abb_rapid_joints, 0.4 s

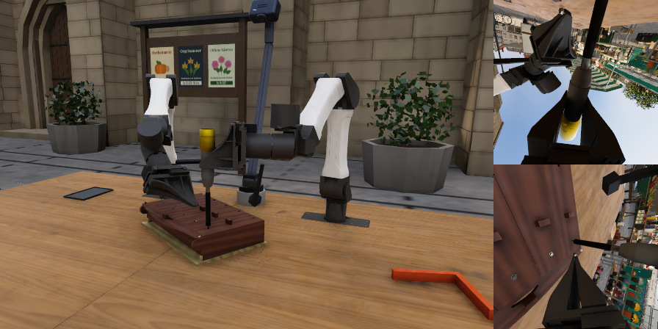R joints 29 11 115 6 68 67, 408 10 115, 43 66 -61, 26 56 79, 2. L joints 16 0 130 -41 37 1, 430 56 217, 37 -93 1, 93 37 1, 29. Camera 1119 433 368, -91 -37 -19, -38 93 1
T_ROB_R: MoveAbsJ [29.2,10.6,114.8,5.9,68.2,67.2], vmax, fine, tool0;
T_ROB_R: g_MoveTo 1.9;
T_ROB_L: MoveAbsJ [15.5,-0.4,130.4,-41.4,37.2,0.6], vmax, fine, tool0;
T_ROB_L: g_MoveTo 29.0;

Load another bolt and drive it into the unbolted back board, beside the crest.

T_ROB_R: g_MoveTo 0.2;
T_ROB_L: MoveAbsJ [15.5,0.2,130.4,-41.4,37.3,0.6], vmax, fine, tool0;
T_ROB_L: g_MoveTo 24.3;
